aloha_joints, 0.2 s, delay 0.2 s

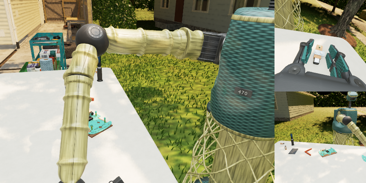R joints 99 26 38 85 4 -70 47, 662 -45 41, -62 68 -39, 74 68 1, 49. Torso joints 631. Base. Camera 983 182 599, -68 -61 -40, -68 73 3
[1.735, 0.458, 0.669, 1.480, 0.071, -1.227, 0.823, 0.44, 0.631, 0.000, 0.000, 0.000]

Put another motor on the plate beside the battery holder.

[1.738, 0.457, 0.669, 1.479, 0.073, -1.230, 0.825, 0.13, 0.631, 0.000, 0.000, 0.000]
